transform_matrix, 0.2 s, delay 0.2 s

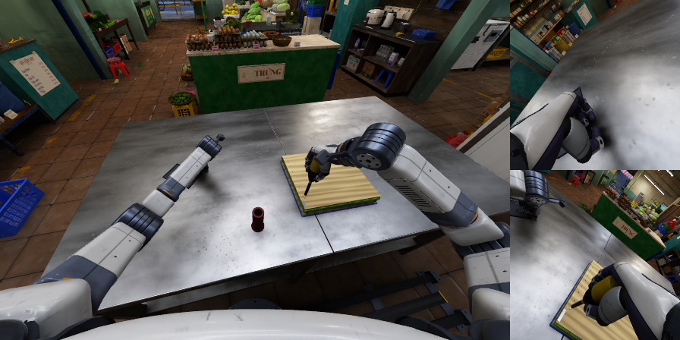R 484 -187 190, 1 5 -100, 97 26 3, 27, tips 16 24 124, 24 65 125, 6 67 125, -10 43 56, -22 42 51. L 660 256 -4, 0 0 -100, -42 -91 0, 3, tips 18 -34 107, 18 -60 108, 7 -43 74, -10 -40 66, -21 -39 60. Base. Head 0 48. Camera 129 0 597, 67 0 -74, 0 -100 0
right matrix: -0.260 0.965 0.014 0.484 0.964 0.259 0.054 -0.187 0.049 0.028 -0.998 0.190; gripper: 0.027; thumb: 0.016 0.024 0.124; index: 0.024 0.065 0.125; middle: 0.006 0.067 0.125; ring: -0.010 0.043 0.056; little: -0.022 0.042 0.051
left matrix: 0.909 -0.418 0.002 0.660 -0.418 -0.909 0.000 0.256 0.001 -0.001 -1.000 -0.004; gripper: 0.003; thumb: 0.018 -0.034 0.107; index: 0.018 -0.060 0.108; middle: 0.007 -0.043 0.074; ring: -0.010 -0.040 0.066; little: -0.021 -0.039 0.060
base: 0.000 0.000 0.000
head: 0.001 0.837

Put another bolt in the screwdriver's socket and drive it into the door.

right matrix: -0.260 0.965 0.014 0.484 0.964 0.259 0.054 -0.186 0.048 0.027 -0.998 0.191; gripper: 0.012; thumb: 0.018 0.053 0.114; index: 0.021 0.052 0.121; middle: 0.006 0.053 0.120; ring: -0.010 0.044 0.056; little: -0.021 0.041 0.052
left matrix: 0.905 -0.426 -0.007 0.656 -0.426 -0.905 0.000 0.257 -0.006 0.003 -1.000 -0.005; thumb: 0.017 -0.034 0.107; index: 0.017 -0.060 0.109
